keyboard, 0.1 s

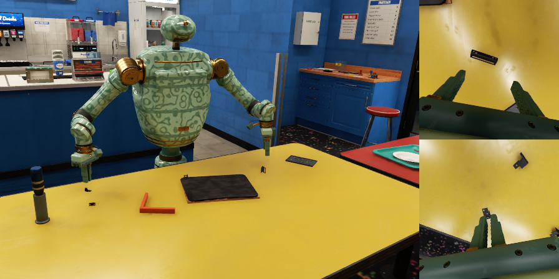R -487 601 1310, 1 100 0, -34 0 -94, 8. L 302 558 1622, 9 100 -1, 7 0 100, 87. Base. Camera 661, 1 30 95, 100 -3 0

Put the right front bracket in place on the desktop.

R> f2
